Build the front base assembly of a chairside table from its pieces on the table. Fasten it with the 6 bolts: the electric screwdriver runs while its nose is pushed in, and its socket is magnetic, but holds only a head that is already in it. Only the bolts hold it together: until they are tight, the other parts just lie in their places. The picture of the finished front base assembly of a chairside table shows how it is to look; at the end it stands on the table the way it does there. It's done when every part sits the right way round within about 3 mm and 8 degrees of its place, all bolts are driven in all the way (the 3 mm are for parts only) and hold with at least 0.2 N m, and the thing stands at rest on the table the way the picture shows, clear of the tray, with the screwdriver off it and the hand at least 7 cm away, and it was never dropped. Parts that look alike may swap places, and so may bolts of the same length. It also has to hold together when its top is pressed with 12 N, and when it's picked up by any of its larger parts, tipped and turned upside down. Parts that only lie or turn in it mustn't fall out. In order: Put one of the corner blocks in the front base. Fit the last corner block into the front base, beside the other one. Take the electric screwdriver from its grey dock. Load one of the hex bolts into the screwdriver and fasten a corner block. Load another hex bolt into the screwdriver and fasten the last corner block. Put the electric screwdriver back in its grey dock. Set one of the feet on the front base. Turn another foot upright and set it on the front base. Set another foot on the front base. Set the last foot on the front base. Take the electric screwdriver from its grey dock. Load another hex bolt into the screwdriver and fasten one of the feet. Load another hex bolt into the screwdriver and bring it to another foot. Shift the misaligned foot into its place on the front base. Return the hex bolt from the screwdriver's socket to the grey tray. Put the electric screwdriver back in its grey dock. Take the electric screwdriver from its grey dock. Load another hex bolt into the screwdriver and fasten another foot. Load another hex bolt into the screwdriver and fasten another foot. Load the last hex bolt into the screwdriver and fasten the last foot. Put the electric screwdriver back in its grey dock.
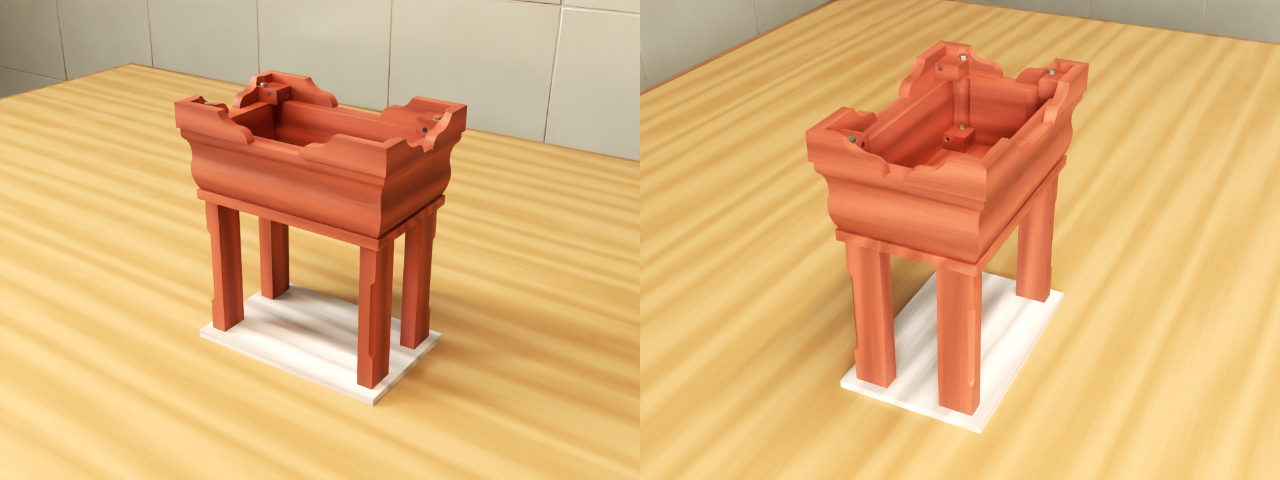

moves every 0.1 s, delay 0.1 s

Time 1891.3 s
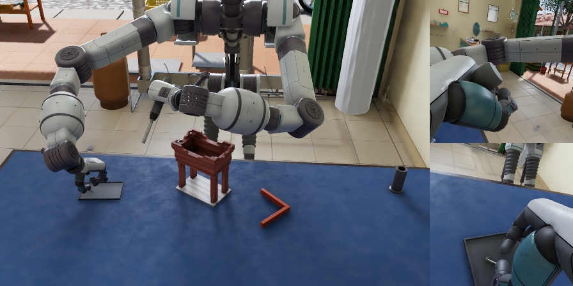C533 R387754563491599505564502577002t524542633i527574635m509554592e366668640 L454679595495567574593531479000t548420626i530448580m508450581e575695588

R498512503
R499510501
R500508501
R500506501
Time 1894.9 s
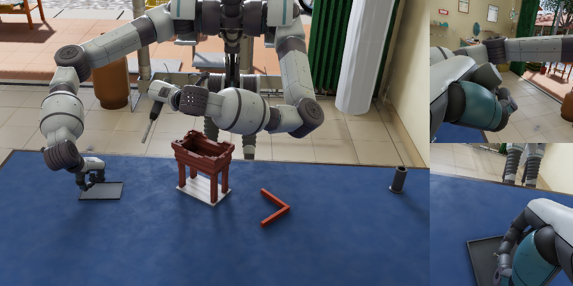C533 R387753564490599505564503577000t524551632i528567634m509556579e365667641 L454679595495567574593531479000t547420626i530448580m507450580e575695588

Lm501498495
Lt496492493
hold
hold
hold
hold
Lt496492495
Lm500498496
hold
hold
hold
hold
Lm499498495
hold
hold
hold
Lm500498496
hold
hold
hold
hold
Rt502506497
Lm501498496
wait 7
Lm500498495
Lt496492495
R500499500
R504491498501502501500 Lm499498496
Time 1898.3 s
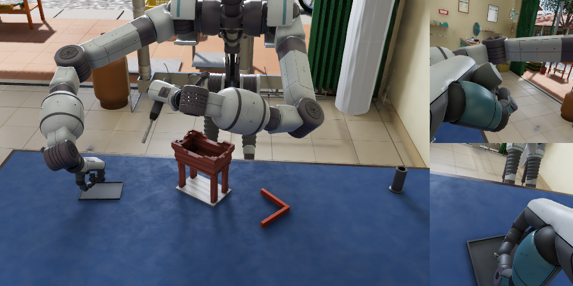C533 R387753564490599505564503577000t524551632i528567634m509556579e365667641 L454679595495567574593531479000t547420626i530448580m508450580e575695588

R509481496502506501500
R516476492505511501500
R520477490507515501500
R522479489509517501500
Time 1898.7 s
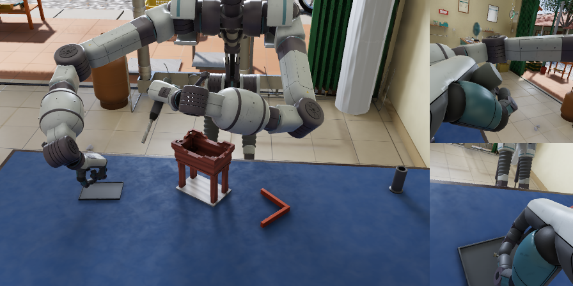C533 R391746562490599511572500569000t524551632i528567634m509556579e367666638 L454679595495567574593531479000t548420626i530448580m507450580e575695588

R521481489510518501500e510497485
R519483490510518501500 Lm500498496
R518484491510518501500
R517485492511517501500
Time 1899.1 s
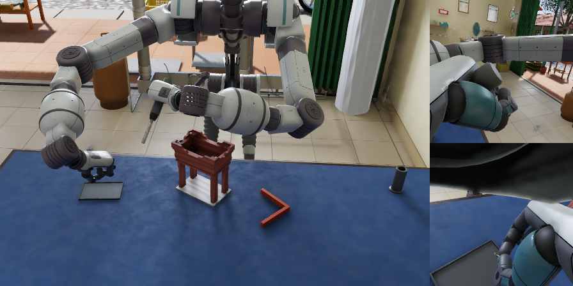C533 R399738558493596526587493548000t524551632i528567634m509556579e370665632 L454679595495566575593530479000t548420626i530448580m507450581e575696588

R516486492511517501500 Lt496492494m501498495
R516487492511516501500
R514487492512516501500
R514488492513516501500e510499490
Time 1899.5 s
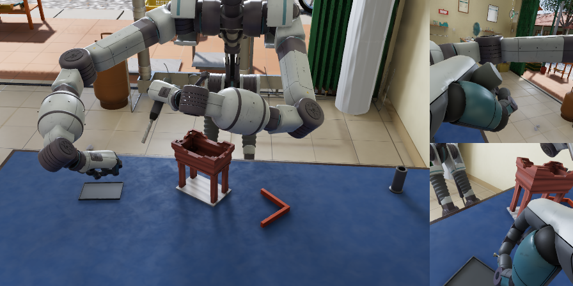C533 R406732556500591542596489525000t524551632i528567634m509556579e374666628 L454679595495567574593531479000t547420626i530448580m508450580e575696588

R514488492513515501500
R514488493512514501500t503506497
R514489494513514500500
R513488493513514500500 Lm500498496
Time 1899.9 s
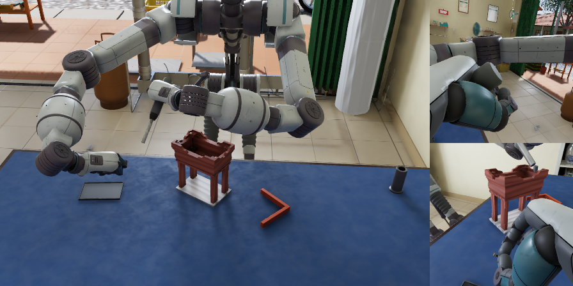C533 R413727553509581557599487502000t525551632i528567634m509556579e378667624 L454679595495566575593531479000t547420626i530448580m508450580e575695588

R513489492514513500500t502506497
R514489492514513500500
R514489492514512500500
R515488492514512500500e505500495
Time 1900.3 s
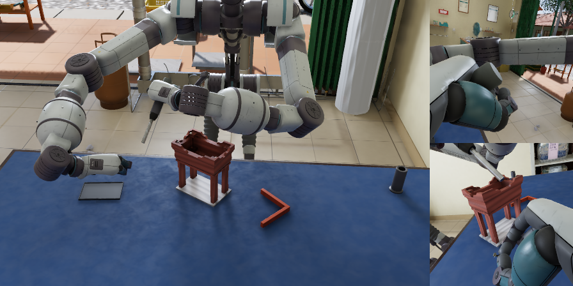C533 R418722550522569569597489481000t525551632i528567634m509556579e381668621 L454679595495567574593531479000t547420626i530448580m508450581e575695588

R516487492515512500500 Lt496492494m499498496
R516486493515511500500
R517487493515511500500
R518486492516511499500
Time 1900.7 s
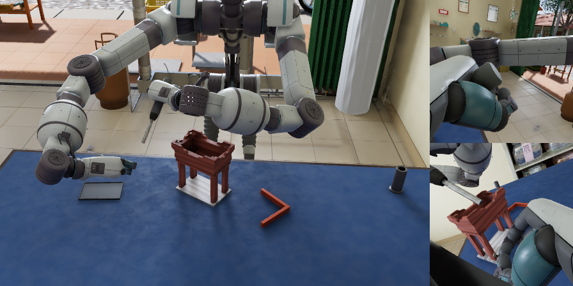C533 R425715547533553578593495464000t525551632i528567634m509556579e383669620 L454679595495567574593531479000t547420626i530448580m507450581e575695588

R519485492515510499500
R518485493513508499500
R516486494510506500500 Lm500498495
R511491497506504500500
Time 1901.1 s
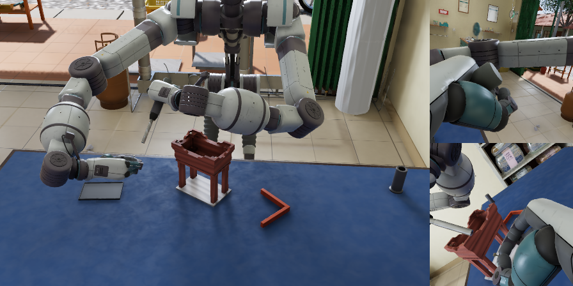C533 R433709544544536582588502452000t525551632i528567634m509556579e384670619 L454679595495567574593531479000t547420626i530448580m507450581e575695588

R505496499 Lm501498495
Ri501492495
Lt496492493
Rt501506497
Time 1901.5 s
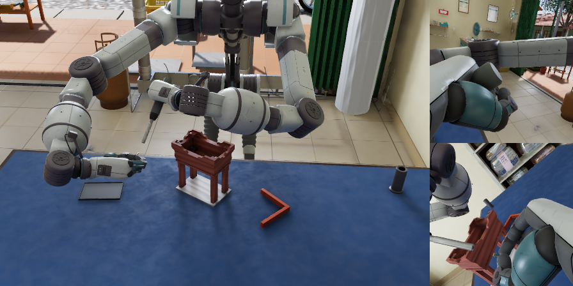C533 R435707543546533582587504450000t525551632i528567634m509556579e384670619 L454679595495567574593531479000t547420626i530448580m508450580e575695588

hold
Lt496492494
Lm500498496
hold
Lt496492495
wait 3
Ri502492495
hold
hold
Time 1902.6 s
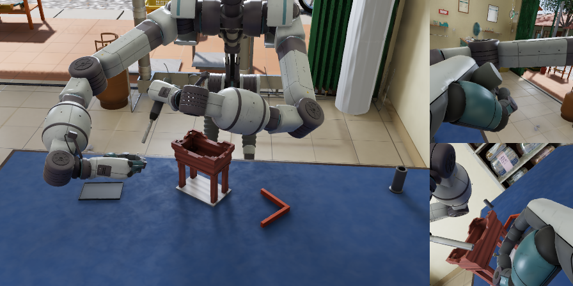C533 R435707543546533582586504450000t525551632i528567634m509556579e384670619 L454679595495567574593531479000t547420626i530448580m508450581e575695588

hold
Lm499498496
hold
hold
hold
hold
hold
Lm500498495
hold
Lm501499495
hold
hold
Lm500498496
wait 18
Lm500497496
hold
hold
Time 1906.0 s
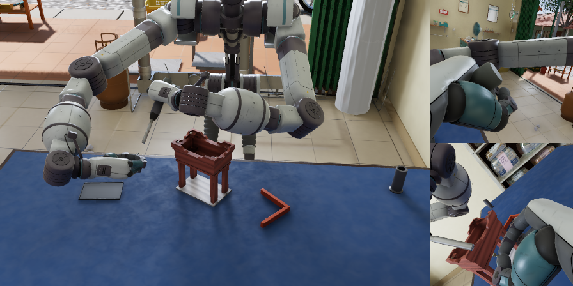C533 R435707543546533582586504450000t525551632i529567634m509556579e384670619 L454679595495567574593531479000t547420626i530448580m507450580e575695588

hold
hold
hold
hold
hold
Lm500498495
hold
hold
hold
Lt496492495
hold
hold
hold
hold
hold
hold
Lt496492494
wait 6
Lm499498496
hold
hold
hold
R500499500500501501500 L497504496
R499499499500502503500 L493510490m500498495
R498499499500504504500 L491513488t496491494
R498499500500504504500 L492511490m501498496
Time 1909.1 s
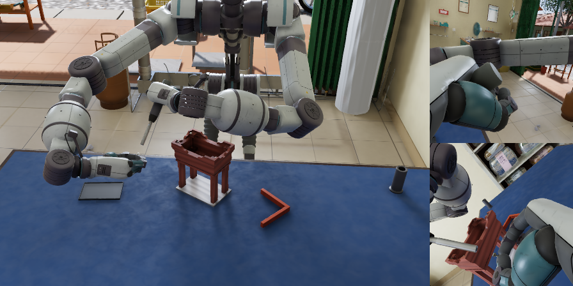C533 R435707543547535581585506448000t525551632i529567634m509556579e382669620 L452682592495566575593531479000t547420626i530448580m507450580e573696588

L496507494
R500499501500501501500 Lt496492493
hold
Rt501506498 L500499500
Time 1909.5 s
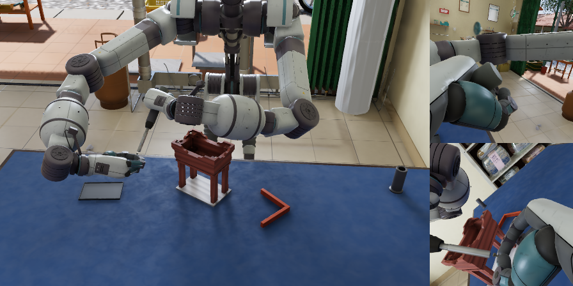C533 R435707543548536580584509446000t525551632i529567634m509556579e380668622 L451684590495566575593531479000t547420626i530448580m508450581e572696588

Lt496492494
hold
R500499500
hold
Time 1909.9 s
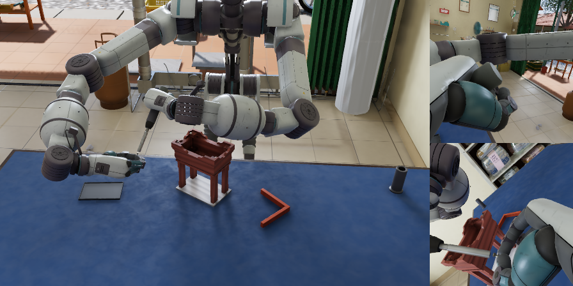C533 R435707543548536580584509446000t525551633i529567634m509556579e380668622 L451685590495566575593530479000t547420625i530448580m508450581e571696588

hold
R500500500 Lm500498495
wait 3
Lt496492495i502495490
hold
hold
Li501495490
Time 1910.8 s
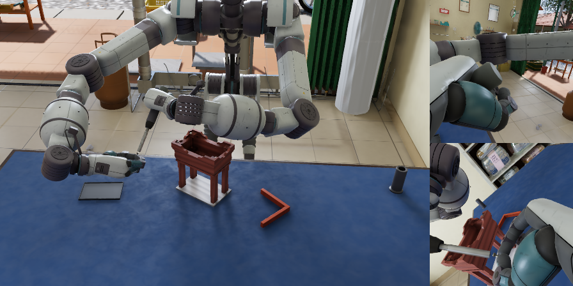C533 R435707543548536580584509446000t525551633i529567634m509556579e381668622 L451684590495567574593531479000t547420626i530448580m507450580e571696588

hold
hold
hold
hold
Lt496492494
Lm499498496
hold
hold
hold
Lm500498496
hold
hold
hold
hold
Lm501498496
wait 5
Li501495490
hold
Lm500498495
hold
hold
hold
Lm499498495
hold
Lt496492493
hold
Lt496492494
Lm500498496
Ri501492494
hold
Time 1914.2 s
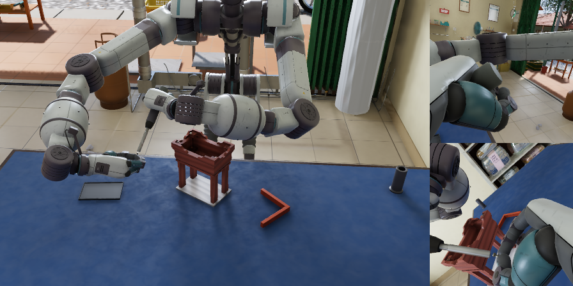C533 R435707543548536580584509446000t525551633i529567634m509556579e381668622 L451684590495567574593531479000t547420625i530448580m507450580e571696588

Rt501504498i501493495
Rt501501499i501496497m500499501 Lm501498496
Rt500500499i500498499m500499503
Rm500499505
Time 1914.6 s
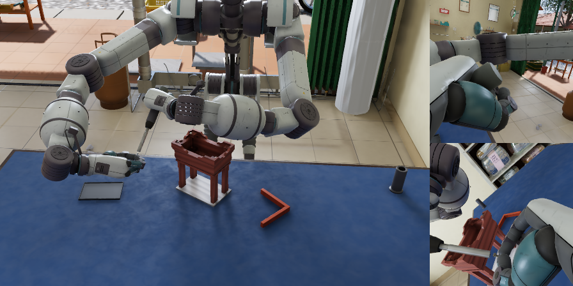C533 R435707543548536580584509446000t525550632i528566634m509556580e381668622 L451684590495567574593531479000t547420625i530448580m508450580e571696588

Rt500501500m500499505
hold
Rm500500502 Lt496492495
Rm500500502
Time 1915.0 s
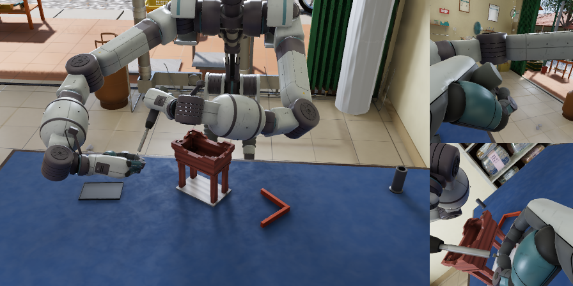C533 R435707543548536580584509446000t525550632i528566634m509554585e381668622 L451684590495567574593531479000t547420625i530448580m508450581e571696588

hold
R501499501500499498500 Lm500499496
R502499501501498496500
R502499501
R501499501
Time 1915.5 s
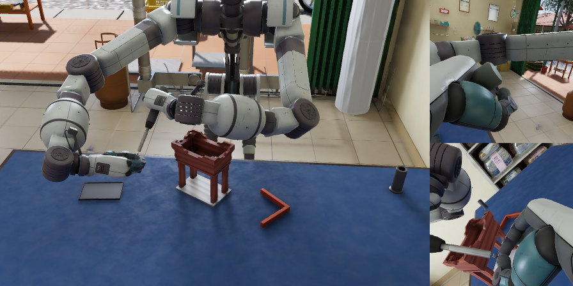C533 R435706543548534581585506447000t525550632i528566634m509554587e382669621 L451684590495567574593530479000t547420626i530448580m508450581e571696588

Lm499498495
R500499502
R500499502 L500499500
R500500502
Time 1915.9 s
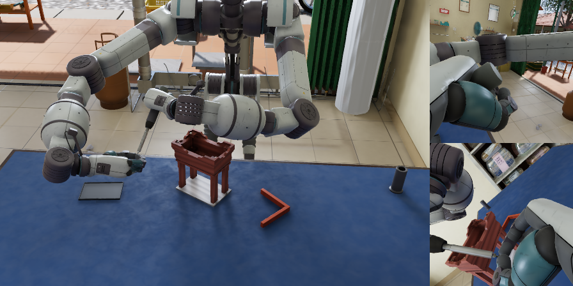C533 R435706544548533581585506447000t525550632i528566634m509554587e381669621 L451684590495567574593531479000t547420626i530448580m507450580e571696588

hold
R501501502 Lm500498496
hold
R501501502499500500500
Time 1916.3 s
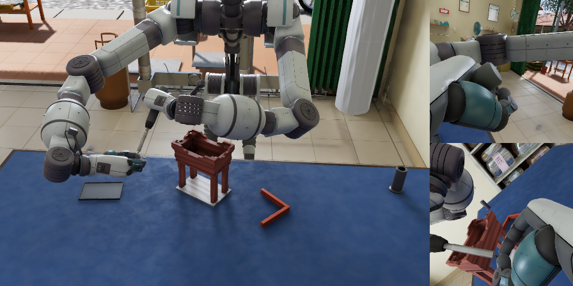C533 R435706544548533581585506447000t525550632i528566634m509554587e381669622 L451684590495566575593531479000t547420626i530448580m507450581e571696588

R501499501495499502500
R500498501491499504500 Lm501498495
R500497500489499505500
R500497500488499505500
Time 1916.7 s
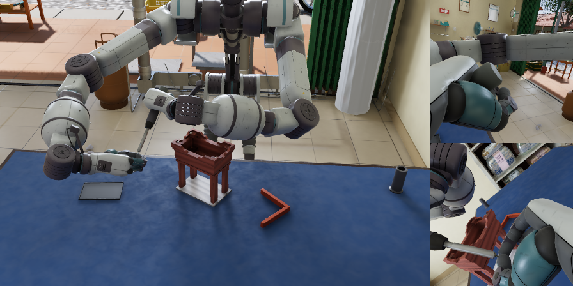C533 R436706544546541579585505448000t525550632i528567634m509554587e378667624 L451684590495566575593531479000t547420626i530448580m508450581e571696588

R500497499488499505500 Lt496492494
R500497499489499504500e491489507
R500497500490499504500
R500497499491499504500 Lm500498495
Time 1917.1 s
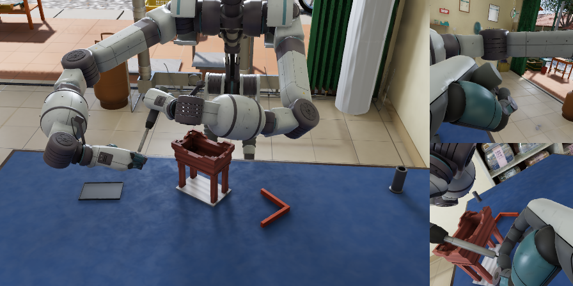C533 R435706544541556572586502448000t525550632i528567634m509554587e375663626 L451685590495566575593531479000t547420626i530448580m508450581e571697588

R500497499493500503500
hold
hold
Lm499498495
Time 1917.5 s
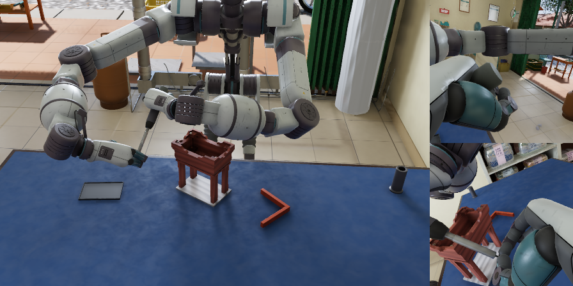C533 R435705543539563567586502449000t525550632i528567634m509554587e374662627 L451684590495566575593531479000t547420626i530448580m508450580e571696588

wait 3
Rt499501500
Lm500498496
hold
hold
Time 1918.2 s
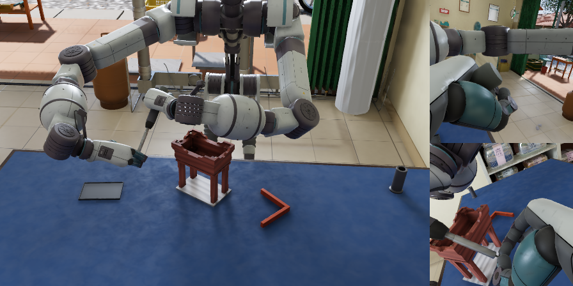C533 R435705543539563567586501448000t524550633i528567634m509554587e374662627 L451684590495566575593531479000t547420626i530448580m507450581e571696588

hold
Rt500501500 Lm501498496
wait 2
Ri500497499
Lm500498495
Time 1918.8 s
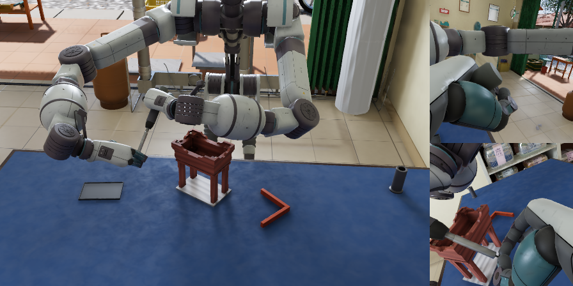C533 R435705543539563567586501448000t524550633i528567634m509554587e374662627 L451684590495566575593531479000t547420626i530448580m508450581e571696588

hold
Rt500502499
hold
hold
hold
hold
hold
Lm499498495
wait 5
Lm500497495
hold
Rt500501500i500499499
Rt500499500i500501500
